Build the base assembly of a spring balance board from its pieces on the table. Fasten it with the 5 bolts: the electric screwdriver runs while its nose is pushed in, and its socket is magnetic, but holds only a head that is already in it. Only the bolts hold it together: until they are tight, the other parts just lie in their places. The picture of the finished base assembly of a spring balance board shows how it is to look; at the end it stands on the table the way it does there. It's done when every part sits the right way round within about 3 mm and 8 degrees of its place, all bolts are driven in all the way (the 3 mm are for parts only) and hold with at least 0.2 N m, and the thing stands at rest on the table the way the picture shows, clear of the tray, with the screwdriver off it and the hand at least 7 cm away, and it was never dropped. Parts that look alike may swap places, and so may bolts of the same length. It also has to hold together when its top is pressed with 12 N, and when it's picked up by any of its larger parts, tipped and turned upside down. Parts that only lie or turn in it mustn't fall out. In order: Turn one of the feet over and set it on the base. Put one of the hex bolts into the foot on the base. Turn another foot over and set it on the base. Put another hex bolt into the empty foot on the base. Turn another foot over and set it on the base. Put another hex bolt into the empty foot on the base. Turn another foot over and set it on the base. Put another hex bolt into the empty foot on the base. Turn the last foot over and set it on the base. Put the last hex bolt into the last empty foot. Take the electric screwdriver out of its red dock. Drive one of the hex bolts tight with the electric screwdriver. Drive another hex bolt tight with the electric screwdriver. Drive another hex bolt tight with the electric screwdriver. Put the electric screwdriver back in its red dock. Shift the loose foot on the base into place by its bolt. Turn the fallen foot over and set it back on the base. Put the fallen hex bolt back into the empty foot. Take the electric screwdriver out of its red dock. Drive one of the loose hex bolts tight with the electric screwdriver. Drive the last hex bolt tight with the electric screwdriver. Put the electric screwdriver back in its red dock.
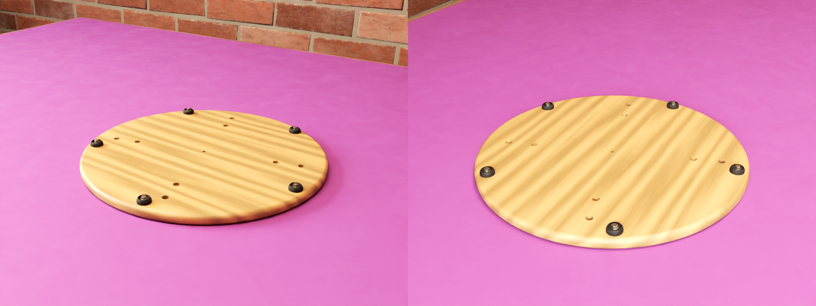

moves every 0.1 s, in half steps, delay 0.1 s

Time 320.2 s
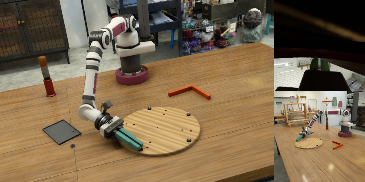C527 R487652451574525437565499576006

hold
hold
hold
hold
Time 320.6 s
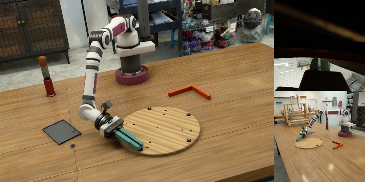C527 R487652451574525437565499576006

hold
hold
hold
hold
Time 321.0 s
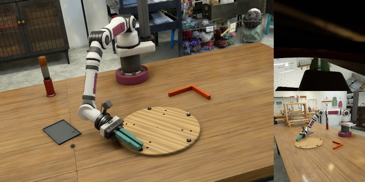C527 R487652451574525437565499576006

hold
hold
hold
hold
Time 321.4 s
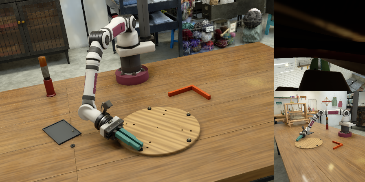C527 R487652451574525437565499576006

hold
hold
hold
hold
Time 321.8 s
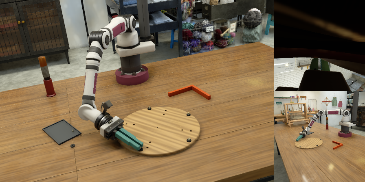C527 R487652451574525437565499576006

hold
hold
hold
hold
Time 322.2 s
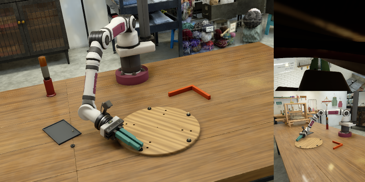C527 R487652451574525437565499576006

hold
hold
hold
hold
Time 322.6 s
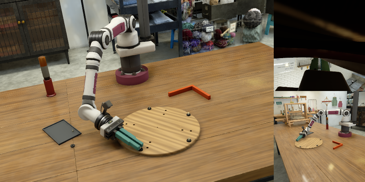C527 R487652451574525437565499576006

hold
hold
hold
hold
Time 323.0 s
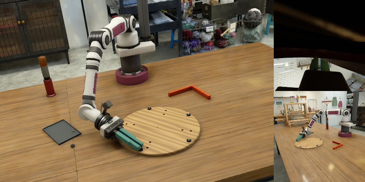C527 R487652451574525437565499576006

hold
hold
hold
hold
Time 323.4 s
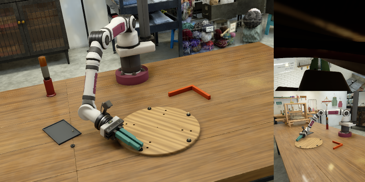C527 R487652451574525437565499576006

hold
hold
hold
hold
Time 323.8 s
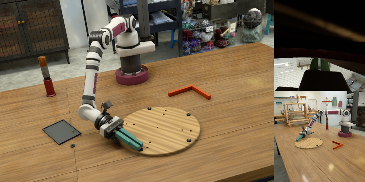C527 R487652451574525437565499576006

R500498500499500504500
R500498500498500506500
R500498500
R500500500500500500514
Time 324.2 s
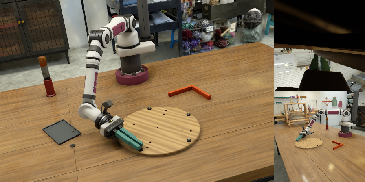C527 R487652451573526437565501576006

R500500500500500500507
hold
hold
R502498501
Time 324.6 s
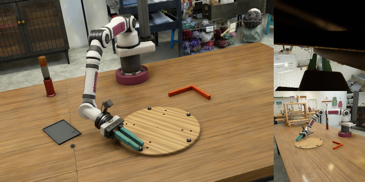C527 R487652451573527437565501576013

R502490501
R497482501500500500529
R481472504502500501500
R463466507
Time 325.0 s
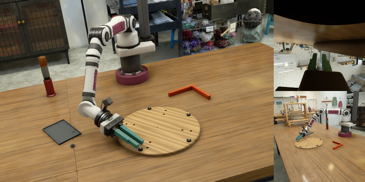C527 R486649452573527437565501576013

R437476514504502500500
R416490519506504500500
R405500525508504501500
R401508528507502503500
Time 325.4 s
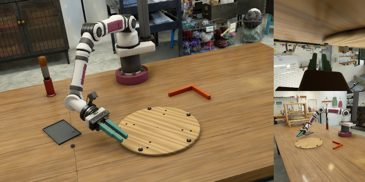C527 R471645455571529436567499574018

R400510526507500505500
R399510523506500507500
R399508523506502511500
R401506522506506513500
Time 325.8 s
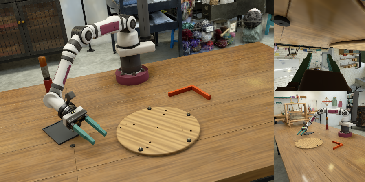C527 R450646461570535438567498574042

R410506523504506512500
R419510522505506510500
R435514520503506508500
R451516516503506508500
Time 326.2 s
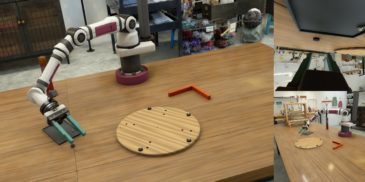C527 R430648466564543436570501571042

R469516509
R483516504501504503500
hold
hold
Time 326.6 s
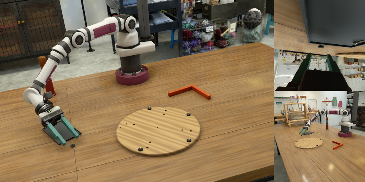C527 R426651467561545435572502569042

R500500500
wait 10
R500500500500500500484
R500504500
R500508500
R499510502
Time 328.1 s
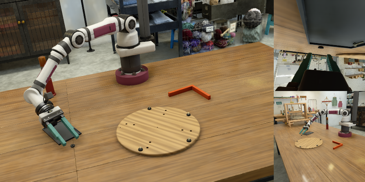C527 R426652467561545435572502569042

R501512503
R501512503
R501510503
R499508502
